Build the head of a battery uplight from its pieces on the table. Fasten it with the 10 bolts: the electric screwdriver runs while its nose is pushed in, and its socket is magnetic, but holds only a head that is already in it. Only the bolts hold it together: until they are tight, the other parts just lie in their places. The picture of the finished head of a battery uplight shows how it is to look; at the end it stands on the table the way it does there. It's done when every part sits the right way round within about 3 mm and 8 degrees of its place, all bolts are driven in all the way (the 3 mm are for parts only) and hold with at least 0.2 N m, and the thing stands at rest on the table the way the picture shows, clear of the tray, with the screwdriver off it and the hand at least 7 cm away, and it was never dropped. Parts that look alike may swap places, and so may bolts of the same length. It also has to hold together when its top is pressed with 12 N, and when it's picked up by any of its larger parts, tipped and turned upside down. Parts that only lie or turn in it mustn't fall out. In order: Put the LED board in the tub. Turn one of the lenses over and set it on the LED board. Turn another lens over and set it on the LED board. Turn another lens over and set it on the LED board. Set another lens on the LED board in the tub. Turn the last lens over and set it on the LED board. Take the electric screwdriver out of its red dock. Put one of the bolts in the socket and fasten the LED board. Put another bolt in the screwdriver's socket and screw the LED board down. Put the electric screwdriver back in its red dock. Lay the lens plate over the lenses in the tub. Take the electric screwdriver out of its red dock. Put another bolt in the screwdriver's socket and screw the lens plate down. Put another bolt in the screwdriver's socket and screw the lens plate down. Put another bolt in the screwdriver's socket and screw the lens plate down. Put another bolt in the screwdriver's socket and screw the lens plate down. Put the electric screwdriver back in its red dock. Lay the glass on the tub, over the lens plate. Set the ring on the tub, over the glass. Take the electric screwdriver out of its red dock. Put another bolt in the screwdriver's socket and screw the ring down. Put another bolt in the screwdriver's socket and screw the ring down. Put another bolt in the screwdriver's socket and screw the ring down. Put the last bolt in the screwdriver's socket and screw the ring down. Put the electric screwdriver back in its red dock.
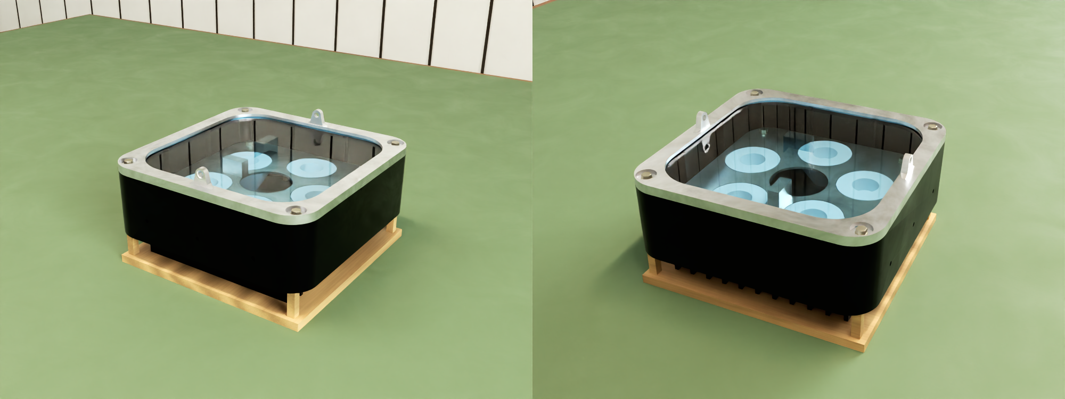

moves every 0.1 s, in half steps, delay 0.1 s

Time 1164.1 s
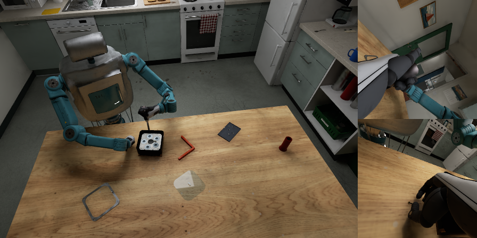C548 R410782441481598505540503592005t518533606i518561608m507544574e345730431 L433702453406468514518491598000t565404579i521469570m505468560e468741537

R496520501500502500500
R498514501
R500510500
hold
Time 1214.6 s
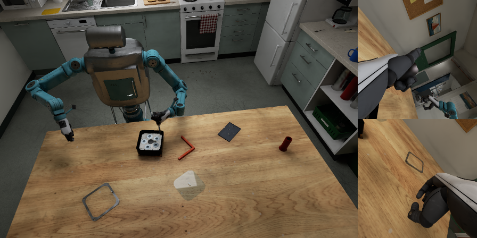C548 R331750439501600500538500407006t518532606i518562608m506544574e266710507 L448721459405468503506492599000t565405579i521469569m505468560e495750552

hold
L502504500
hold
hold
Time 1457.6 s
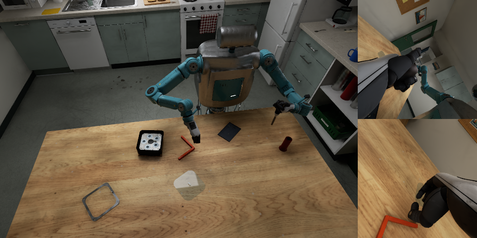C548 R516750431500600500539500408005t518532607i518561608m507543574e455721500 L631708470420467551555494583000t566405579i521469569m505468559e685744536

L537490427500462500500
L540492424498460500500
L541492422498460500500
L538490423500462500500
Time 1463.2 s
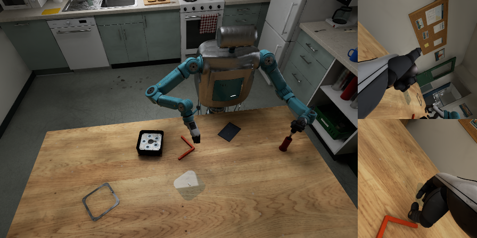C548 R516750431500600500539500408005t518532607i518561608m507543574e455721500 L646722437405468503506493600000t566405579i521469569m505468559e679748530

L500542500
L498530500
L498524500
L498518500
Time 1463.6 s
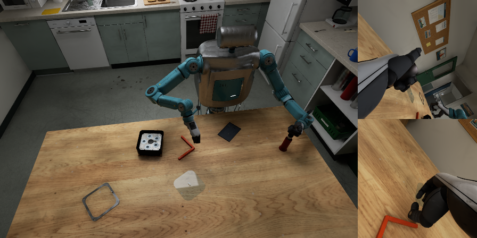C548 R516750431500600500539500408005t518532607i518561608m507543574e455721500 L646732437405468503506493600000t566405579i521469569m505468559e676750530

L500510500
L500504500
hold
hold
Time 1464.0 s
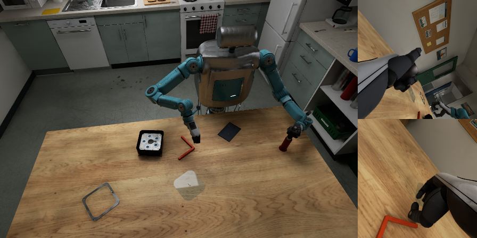C548 R516750431500600500539500408005t518532607i518561608m507543574e455721500 L646735437405468503506493600000t566405579i521469569m505468559e675750530

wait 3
L500500500
L500504500
L500508500
L500510500
L500508500
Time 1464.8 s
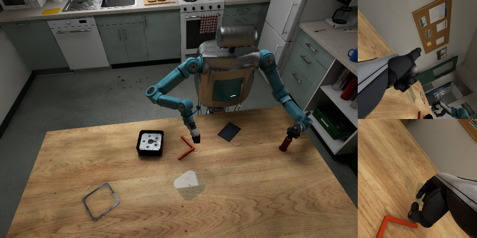C548 R516750431500600500539500408005t518532607i518561608m507543574e455721500 L646736437405468503506493600000t566405579i521469569m505468559e675750529

L500498500
hold
hold
hold
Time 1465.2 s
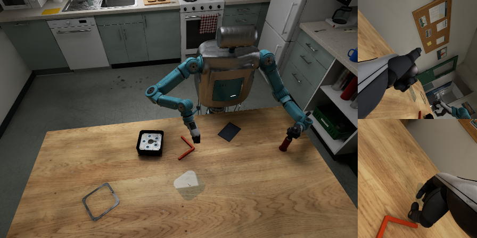C548 R516750431500600500539500408005t518532607i518561608m507543574e455721500 L646736437405469504506493600000t566405579i521469569m505468559e675750529

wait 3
L498500501i500500496m501499497
Li500493511m501496515
Li501474529m500480538
Li502458531m500455546
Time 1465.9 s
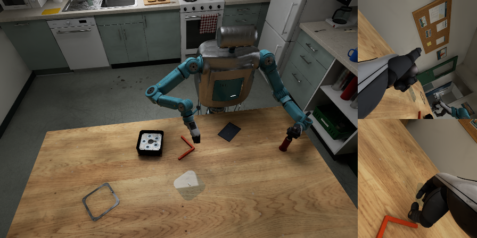C548 R516750431500600500539500408005t518532607i518561608m507543574e455721500 L646736437405468503506493600000t566405579i521468572m505468561e675750529

Li502458520m498455534
Li501473509m499468515
Lm501484505
hold
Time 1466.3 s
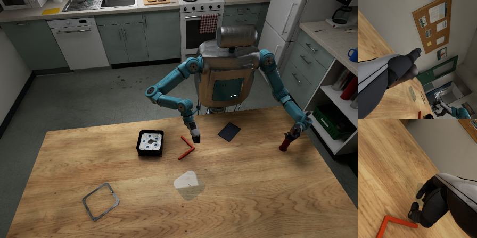C548 R516750431500600500539500408005t518532607i518561608m507543574e455721500 L646736437405469503506493600000t565405579i523423603m504422610e675750530

Lt499500501
hold
hold
Lt499499500
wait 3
Lt498499500
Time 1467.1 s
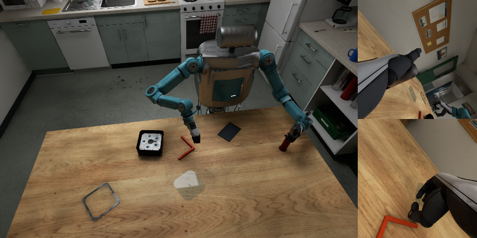C548 R516750432500600500539500408005t518532607i518561608m507543574e455721500 L646736437405469503506493600000t565405580i523420605m505416611e675750530

L503502497
L508502492
L518500486
L531498477
L538498473t501500500
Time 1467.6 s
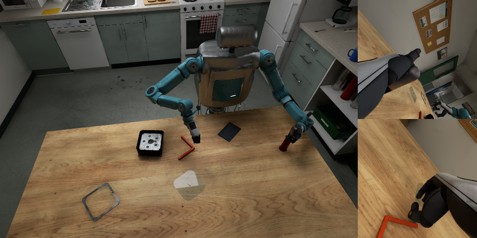C548 R516750431500600500539500408005t518532607i518561608m507543574e455721500 L648736436405469503506493600000t563404580i523420605m505416611e675750527

L541498469
L538488473
L530470479
L520450487t501501500
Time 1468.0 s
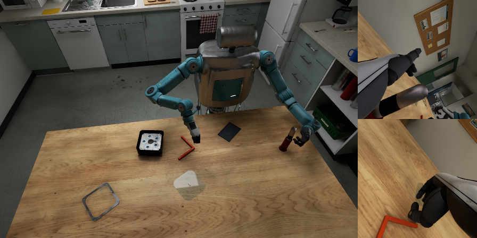C548 R516750431500600500539500408005t518532607i518561608m507543574e455721500 L656735429405468504506493600000t564404580i523420605m505416611e677745519

L512432493
L505434497t500500499
L500450500
L498470500
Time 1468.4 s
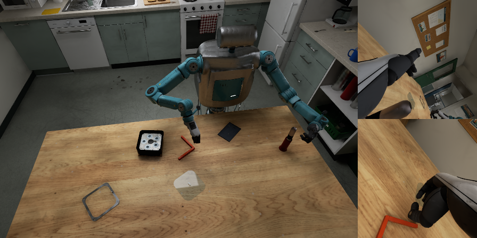C548 R516750431500600500539500408005t518532607i518561608m507543574e455721500 L659722427405469504506493600000t565405580i523420605m505416611e681741517

hold
hold
hold
hold
hold
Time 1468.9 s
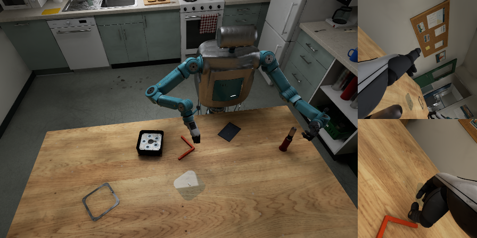C548 R516750431500600500539500408005t518532607i518561608m507543574e455721500 L659718427405468503506493600000t564404579i523420605m505416611e681741517

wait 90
Rt500498503i499503504
Rt500489512i497515514
Rt499475517i496531517
Rt498464513i498536510
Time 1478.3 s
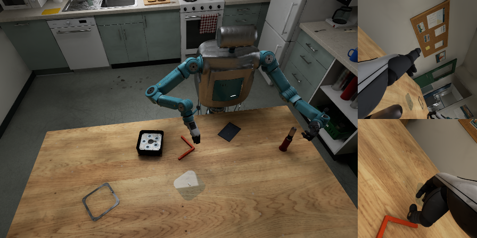C548 R516750431500600500539500408017t518526615i516572619m506543574e455721500 L659718427405468503506493600000t564404579i523420605m505416611e681741517

Rt499471506i501527501
Rt499481500
Rt499491498
hold
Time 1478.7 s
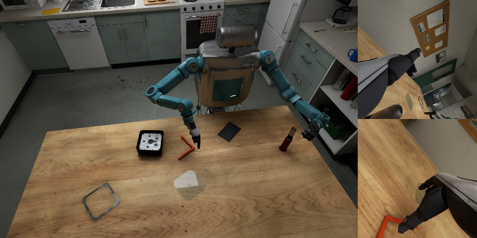C548 R516750431500600500539500408069t516491624i515605624m506543575e455721500 L659718427405468503506493600000t564404579i523420605m505416611e681741517

hold
hold
B499498502
B497490511
B494478525
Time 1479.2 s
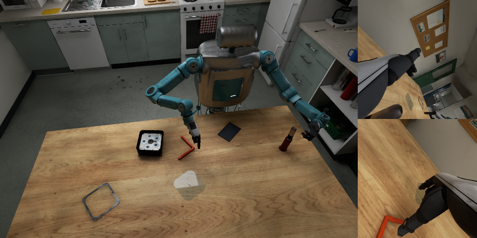C548 R516750431500600500539500408072t516488623i516605624m506543575e455721500 L659719428405468503506493600000t564404579i523420605m505416611e681741518

B491465539
B489454550
B487447558
B486443563
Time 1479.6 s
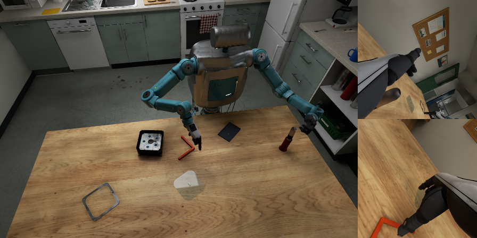C548 R516750427500600500549500413072t516488623i516605624m506543575e447721489 L659718440405468492494493600000t564404579i523420605m505416611e670741532

B486442564
B487444562
B488449556
B490458547
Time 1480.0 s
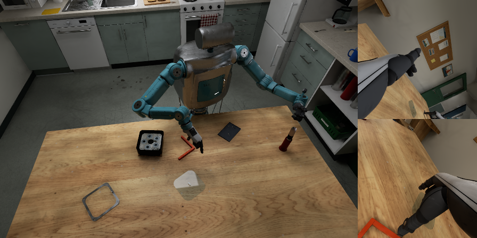C548 R516750421500600500565500424072t516488623i516605624m506543575e437721467 L654718461409469474475493597000t564404579i523420605m505416611e648741553

B492469535
B495481522
hold
hold
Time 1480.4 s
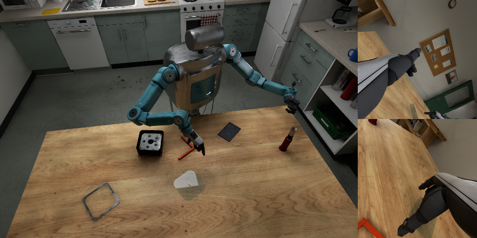C548 R517750416500600500573500432072t516488623i516605624m506543575e433721454 L649718472412469464464493593000t564404579i523420605m505416611e632741563

hold
hold
L498498500
hold
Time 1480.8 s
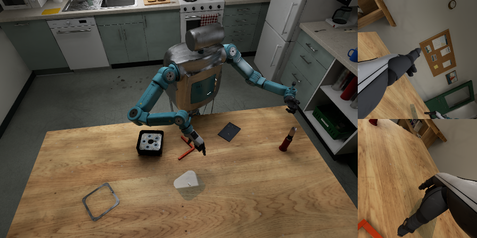C548 R518750416500600500573500432072t516488623i516605624m506543575e434721454 L650718472412468464464493593000t564404579i523420605m505416611e633741563

hold
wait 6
R499502498t500506501i500497501 L500500500500500498500
R497506489500502500500i500496501 L500504502502500492500
R493512478t500508501i500493501 L499508506506502483500
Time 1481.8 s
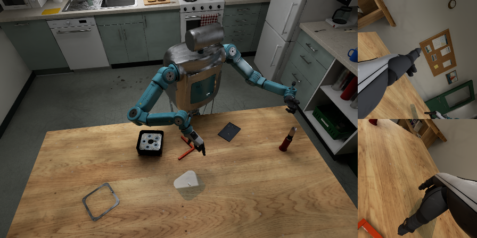C548 R518750416500600500573500432068t516491624i516604624m506543575e433721454 L650718472412470464464493593000t564404579i523420605m505416611e633741563

R492520461500504500500t499507500i499493500 L495514513512504468500
R487528445500508500500t499509500i499492500 L493520519515504456500
R483532438500508500500t500511500i500489500 L493524521517506449500
R481534437500508500500t500506501i500494501m500500499 L493526521518506445500
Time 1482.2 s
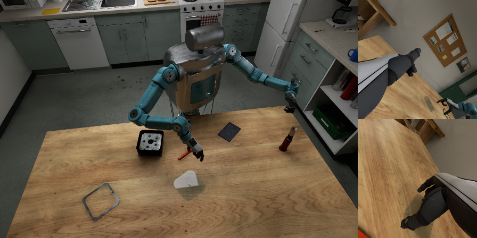C548 R515755406500600501570501429052t515501624i515593625m506543575e434722454 L648723475407497464465494593000t564404579i523420605m505416611e636737567

R481536435498510500500t501517500i501483500m500500497 L490524522519506443500
R481538435498510500500t501520499i502480499 L488526522519504443500
R481536435500508500500t501528496i502472496m500500497 L489526520518504445500
R481536435500508500500t501527493i502475493m500500497 L489526520518504445500
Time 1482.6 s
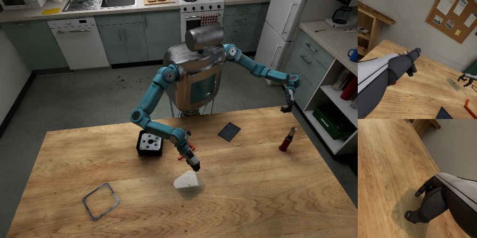C548 R511763392500600501565501424022t516521624i516572625m507543572e437724453 L646731480414541471466496594000t564404579i523420605m505416611e641730574

R483534438498508501500t502525492i502477492m500500497 L486528521519504443500
R485530447498508501500t502517494i502485494m500500497 L486528521517504442500
R490520460498506500500t498484505i497516506m500500505 L486528521516504444500
R492512473498504500500 L484528521516504444500
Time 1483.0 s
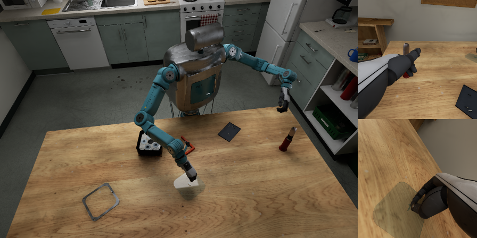C548 R507770380500600501561501421000t517542619i518553620m507543568e443727451 L644738485438576480468498595000t564404579i523420605m505416611e644724582

L484530521516504444500
L484532523516504444500
R500500500 L482532522516502446500
L483528518515502450500
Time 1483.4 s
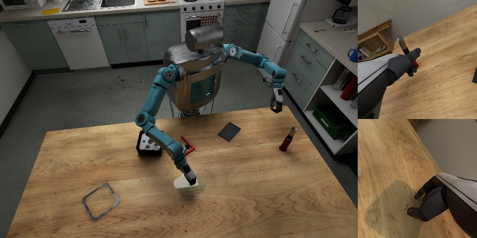C548 R507771378500600500560500420015t515526624i515568625m507543574e445727450 L642746490475597492470500595000t564404579i523420605m505416611e646718587

L489520512512502462500
L494512507506502477500
L497506503503500488500
hold
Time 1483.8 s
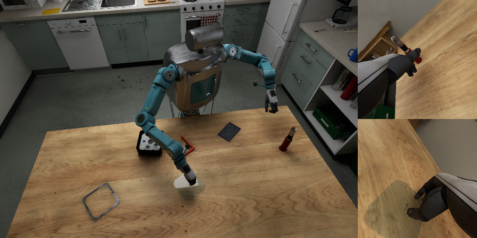C548 R507771377500600500560500420016t515525624i515568625m507543574e445727450 L641750493500600499471501596000t564404579i523420605m505416611e646718587

hold
hold
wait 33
R500504500
R500510498
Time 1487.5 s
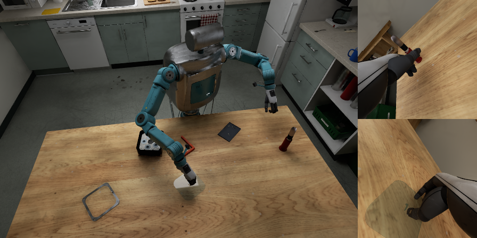C548 R507771378500600500560500420016t515525624i515568625m507543574e445727450 L641750493501600499470501596000t564404579i523420605m505416611e646719586

R502518499502502500500
R502524500
R502528500
R500528500500500498500
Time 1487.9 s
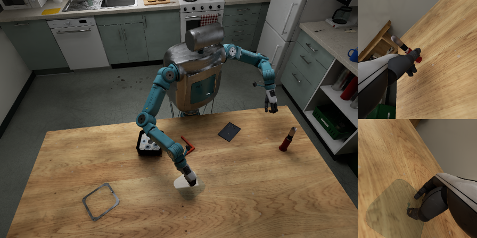C548 R507775377500600501559501420016t515525624i515568625m507543574e446728450 L641750493501600499470501596000t564404579i523420605m505416611e646719586

R500524500
R500518500
R500512500
R500508500
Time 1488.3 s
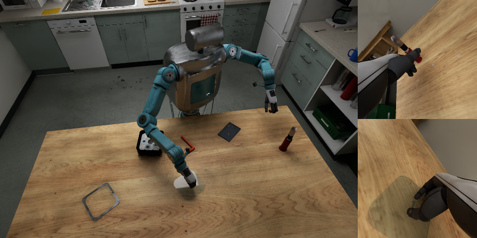C548 R507780377500600501559501420016t515525624i515568625m507543574e447730451 L641750493501600499470501596000t564404579i523420605m505416611e646719586

hold
R500502500
hold
hold
hold
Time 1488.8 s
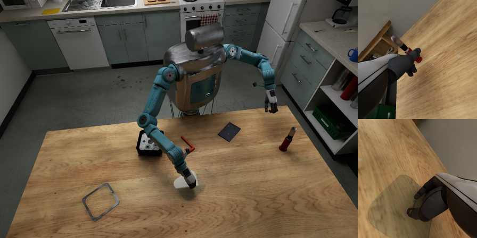C548 R507781377500600501559501420016t515525624i515568625m507543574e447730452 L641750493501600499470501596000t564404579i523420605m505416611e646719586

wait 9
R500502502
R500504502i500499500
Rt500502500i500498500
Rt501504499i501495499m500500499
Rt501508499i501492498m500500497
Rt501510498i502489497
